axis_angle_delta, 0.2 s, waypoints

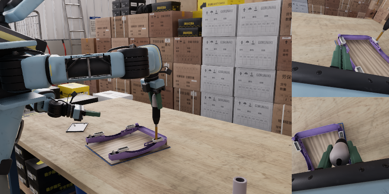R 618 -253 211, 21 -3 -98, -15 -99 0, 35. L 528 77 124, 84 -49 -23, -50 -86 0, 2. Base. Camera -234 -1089 514, 67 71 -22, 72 -69 -2

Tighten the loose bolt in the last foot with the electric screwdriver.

right position: 0.0 0.0 0.1; rotation: 0.99 0.12 -0.05 0.1; gripper: 0.0
left position: 0.0 0.0 0.0; rotation: -0.81 0.56 0.16 0.2; gripper: 0.0
base: 0.0 0.0 0.0
